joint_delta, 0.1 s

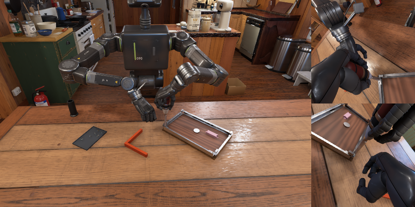R joints 81 33 -95 113 50 -53 49, 429 5 58, -6 6 -100, 73 69 0, 4, tips 17 33 106, 18 61 107, 6 43 74, -10 41 66, -21 39 60. L joints 70 31 -55 92 97 -93 -54, 450 91 154, 0 6 -100, 36 93 6, 26, tips 15 -25 124, 24 -64 125, 6 -67 125, -10 -44 56, -22 -42 51. Torso joints 249. Base. Camera 1194 1 658, -84 5 -54, 5 100 0

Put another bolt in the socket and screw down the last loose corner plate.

R500500500500500500500501t500499501i500500500m500500499r500500499l500500500 L499499499499499501499485t501471489i498509498m500514494r500500500l501500500 B500500500
